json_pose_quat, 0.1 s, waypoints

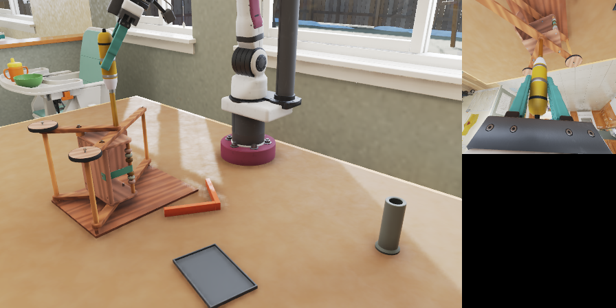R 423 -42 1099, 46 -22 -86, 43 90 0, 31. Camera 865 758 1261, -66 -64 -40, -69 72 0
{"arm": {"position": [0.423, -0.042, 1.099], "rotation": [0.258, 0.212, 0.941, -0.057], "gripper": 0.031}}

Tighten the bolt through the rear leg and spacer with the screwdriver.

{"arm": {"position": [0.424, -0.042, 1.093], "rotation": [0.252, 0.214, 0.942, -0.057], "gripper": 0.001}}
